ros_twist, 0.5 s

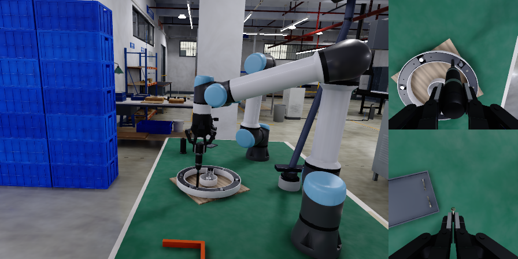R 349 -575 92, -35 -4 -94, -61 77 20, 2. L 448 133 227, 3 -1 -100, 100 0 3, 29. Camera 462 1150 542, 1 -97 -23, -100 -2 3

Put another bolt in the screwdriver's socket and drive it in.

right_twist: {linear: {x: -0.042, y: 0.208, z: 0.038}, angular: {x: -0.12, y: 0.59, z: -0.40}}
right_gripper: {position: 0.000}
left_twist: {linear: {x: 0.007, y: 0.001, z: -0.007}, angular: {x: 0.00, y: -0.01, z: 0.00}}
left_gripper: {position: 0.000}
